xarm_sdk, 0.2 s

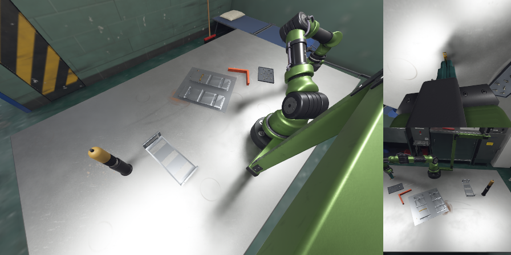R 98 -495 12, 0 0 -100, 52 86 0, 3. Camera 31 455 531, 39 -35 -85, -66 -75 0
arm.set_servo_cartesian([97.9, -494.9, 12.0, -179.9, 0.0, 148.9])
arm.set_gripper_position(27)

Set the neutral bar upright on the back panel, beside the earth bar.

arm.set_servo_cartesian([99.3, -493.3, 20.0, -179.9, 0.0, 149.4])
arm.set_gripper_position(3)
